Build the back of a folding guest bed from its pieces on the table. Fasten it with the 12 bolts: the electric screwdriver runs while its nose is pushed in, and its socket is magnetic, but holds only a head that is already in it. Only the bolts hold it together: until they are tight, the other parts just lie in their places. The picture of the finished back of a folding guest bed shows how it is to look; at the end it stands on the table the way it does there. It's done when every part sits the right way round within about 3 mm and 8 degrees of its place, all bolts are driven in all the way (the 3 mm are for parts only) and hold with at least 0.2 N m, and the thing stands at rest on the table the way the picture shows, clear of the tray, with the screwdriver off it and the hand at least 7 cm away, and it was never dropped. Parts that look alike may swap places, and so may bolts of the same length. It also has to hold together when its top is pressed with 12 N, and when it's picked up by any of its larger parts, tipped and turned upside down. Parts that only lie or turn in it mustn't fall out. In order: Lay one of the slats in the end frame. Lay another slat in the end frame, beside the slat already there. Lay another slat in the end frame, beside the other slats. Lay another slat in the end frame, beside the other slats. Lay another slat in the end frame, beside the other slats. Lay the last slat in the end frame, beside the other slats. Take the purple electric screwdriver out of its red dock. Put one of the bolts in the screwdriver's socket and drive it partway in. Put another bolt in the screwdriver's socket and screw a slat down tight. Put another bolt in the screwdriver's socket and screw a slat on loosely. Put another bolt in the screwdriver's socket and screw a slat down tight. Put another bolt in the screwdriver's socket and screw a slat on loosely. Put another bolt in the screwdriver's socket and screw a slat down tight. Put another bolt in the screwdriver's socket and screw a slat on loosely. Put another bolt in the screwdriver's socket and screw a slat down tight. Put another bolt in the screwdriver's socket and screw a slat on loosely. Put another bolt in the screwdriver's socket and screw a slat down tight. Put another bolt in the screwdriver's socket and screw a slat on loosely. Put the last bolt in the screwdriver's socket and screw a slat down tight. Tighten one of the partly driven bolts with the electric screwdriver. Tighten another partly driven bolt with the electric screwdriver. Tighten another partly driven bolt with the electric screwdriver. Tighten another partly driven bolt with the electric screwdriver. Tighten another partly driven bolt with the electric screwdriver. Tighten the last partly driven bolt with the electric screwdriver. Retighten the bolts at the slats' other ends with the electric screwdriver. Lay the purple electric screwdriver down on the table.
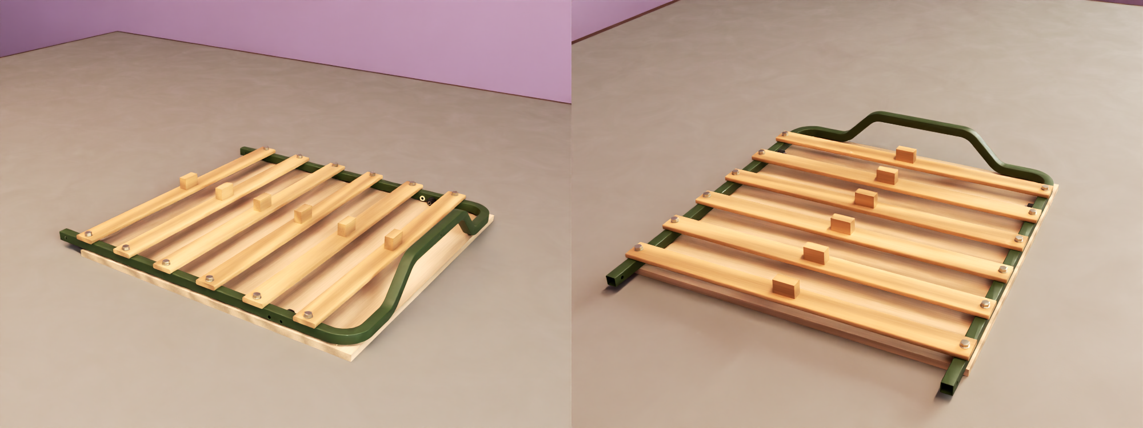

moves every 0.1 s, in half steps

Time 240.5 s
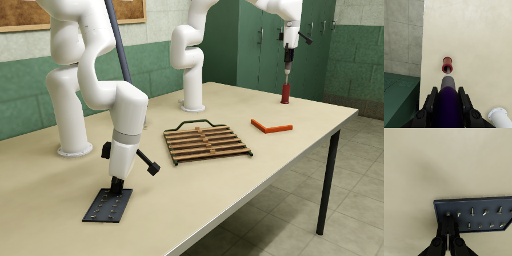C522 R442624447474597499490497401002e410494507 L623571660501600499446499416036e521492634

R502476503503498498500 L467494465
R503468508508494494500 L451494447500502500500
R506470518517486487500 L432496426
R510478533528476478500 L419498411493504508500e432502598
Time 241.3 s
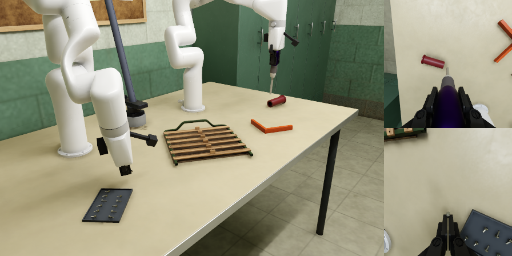C522 R446617460503595530527528408002e400491508 L598569634502600500444501417036e496491664

R519496561539460439500 L424494422497502502500
R521498562537462436500 L423488420498504501500
R519498561534466433500 L424490422
R519496561533468431500 L426492418500502500500e483512523
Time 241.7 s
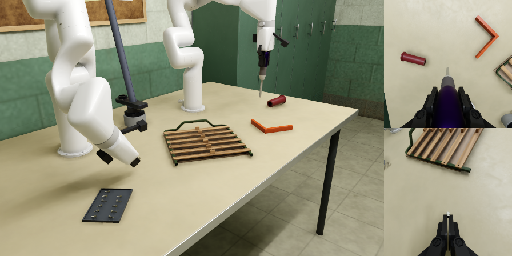C522 R451616474533573560568525431002e402492504 L580568616501600499442500418036e489494670

R517494555527474434500 L426494418
R516494551522478437500 L423494418500502500500
R509496538518486451500 L425494419498504501500
R506498528513492467500 L426494418
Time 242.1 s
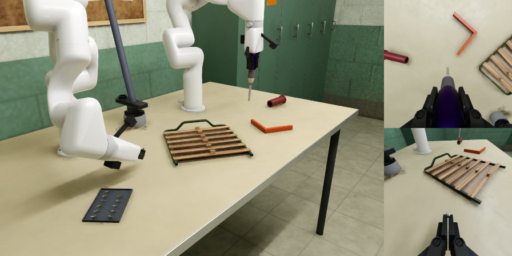C522 R454616484548547574583503445002e408497495 L563567599501600499441500419036e487496673

R504498512507496482500 L429494421
R501500504 L427492420500502500500
L427492422500504500500e517494492
L424492422
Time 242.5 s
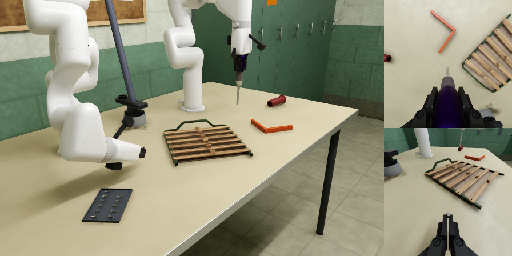C522 R454616485549543575584499446002e409498493 L549566584501600499439500420036e489495672

L428494427
L427494422498502501500
L429492421
L426492421500504500500
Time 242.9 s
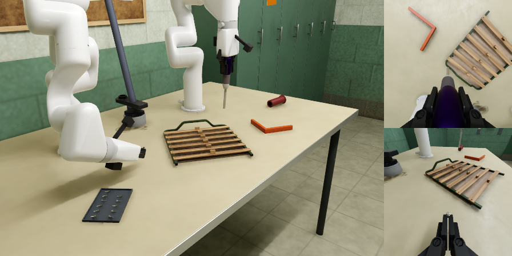C522 R454616485549543575584500446002e409498493 L532565566501600499438500421036e491493666

L427492422
L424494422
L428494424498502501500
L428492424
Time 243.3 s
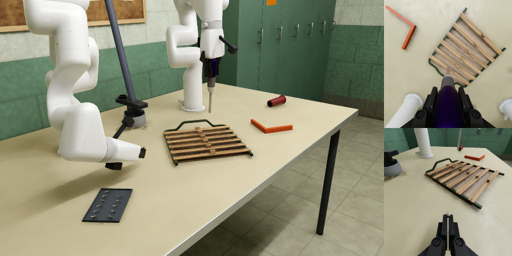C522 R454616485549543575584500446002e409498493 L515564550501600499437499422036e494490655

L431492427500502500500
L430492426500504500500
L430496426
L427494420
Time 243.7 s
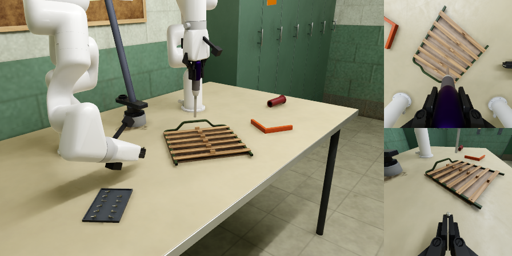C522 R454616485549544575584500446002e409498493 L500563534501600499436500423036e496488642

L425494416500502500500
L426494418
L427494422498504501500
L426490421
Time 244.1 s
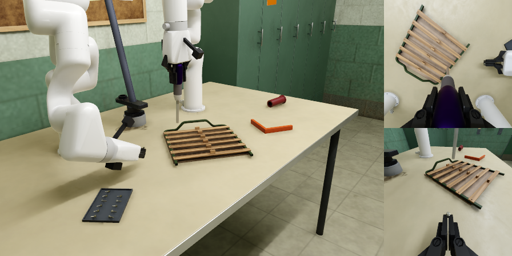C522 R454616485549544575584500446002e409498493 L484562517500600499434499425036e498491624

L427490422
L428490424499502498500
L426490421
L426492421
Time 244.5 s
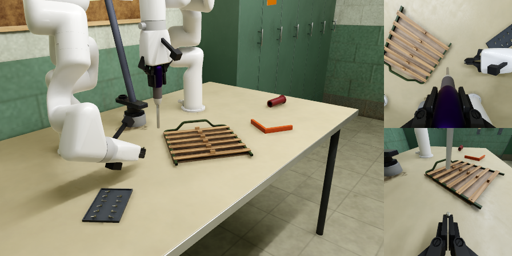C522 R454616485549544575584500446002e409498493 L470560503501600499433500426036e496498606

L435500429498502501500
L445506439
L457512455498502501500
L474522472
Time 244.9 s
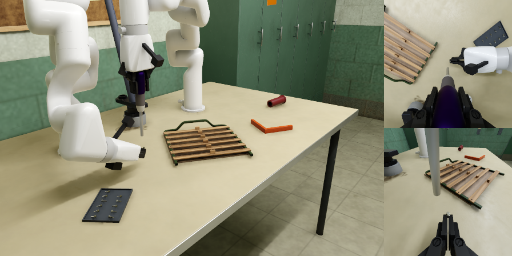C522 R454616485549543575584500446002e409498493 L457562490500600499432500426036e491510590

L491522485
L498518494
hold
hold
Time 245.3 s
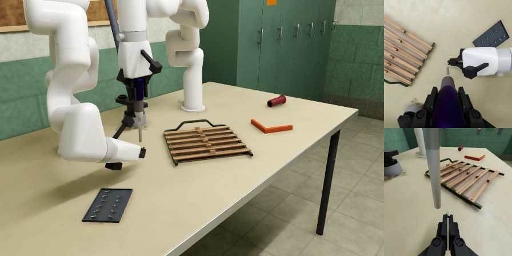C522 R454616485549543575584500446002e409498493 L456567488500600499432499427036e490511589

L502496499
L500498500
hold
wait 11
L502500499
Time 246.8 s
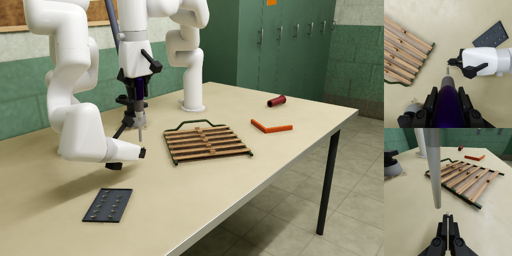C522 R454616485549543575584500446002e409498493 L456566488500600498432499426036e490511589

L505504496
L509508493
L514510489
L514512489
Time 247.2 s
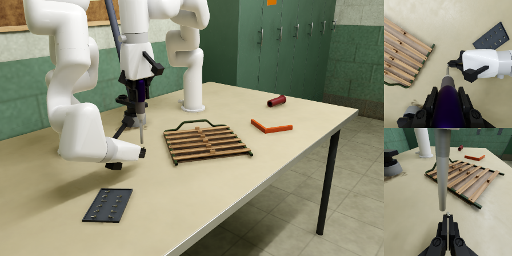C522 R454616485549543575584500446002e409498493 L457568487500600499432499427036e490512588

L509512493
R500498500 L502508496
L499504498
hold
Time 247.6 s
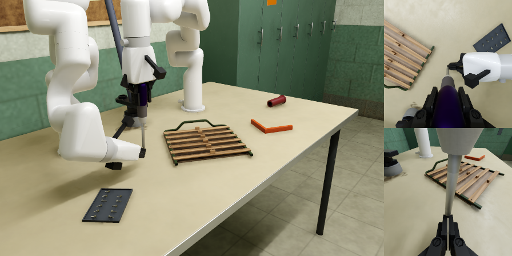C522 R454615485549543575584500446002e409498493 L459570486500600498432499426036e491513587

L500500500
L500498500
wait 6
L499500498
hold
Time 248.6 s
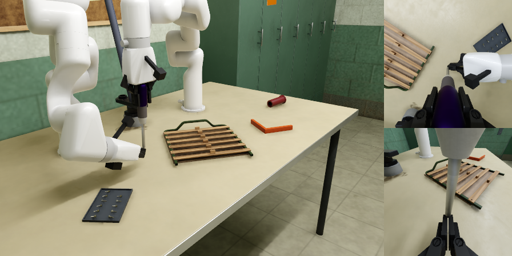C522 R454615485549543575584500446002e409498493 L459571486501600499432499426036e491513587

hold
L500500500
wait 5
L500498500
L502496499
hold
hold
